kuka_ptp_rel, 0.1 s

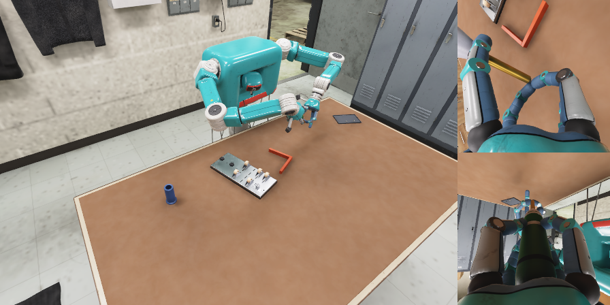R joints 68 42 -47 88 -64 74 74, 468 -46 246, -22 74 -63, -87 14 47, 28, tips 0 -21 122, 22 0 122, 0 20 123, -19 0 122. L joints 66 54 -67 115 -99 48 -106, 442 64 145, 16 -62 -76, -99 -8 -14, 0, tips 0 5 111, 75 0 122, 0 -6 111, -75 0 122. Torso joints 407. Base. Camera 1071 -954 895, -60 48 -65, 63 78 0

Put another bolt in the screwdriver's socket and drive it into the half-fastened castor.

R: GRIP(12.8)
L: PTP_REL {A1 0.19, A2 -0.16, A3 -0.04, A4 -0.11, A5 -0.01, A6 0.28, A7 0.45}
